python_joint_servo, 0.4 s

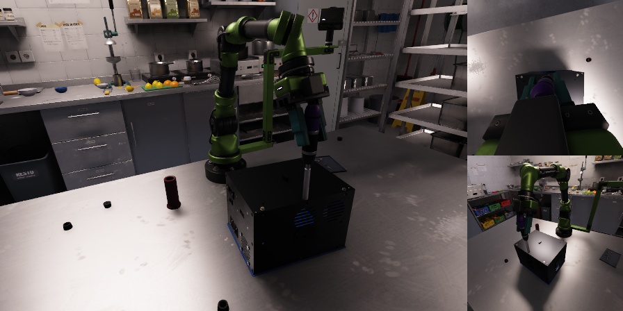R joints 0 14 -5 78 -17 75 -26, 501 -19 328, 41 2 -91, 1 -100 -2, 35. Camera 886 -369 524, -83 38 -42, 43 90 -3
arm.servo_j([-0.008, 0.245, -0.082, 1.364, -0.294, 1.314, -0.455])
arm.gripper.move(0.035)

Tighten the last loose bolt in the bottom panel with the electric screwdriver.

arm.servo_j([0.116, 0.246, -0.079, 1.297, -0.241, 1.455, -0.792])
arm.gripper.move(0.025)
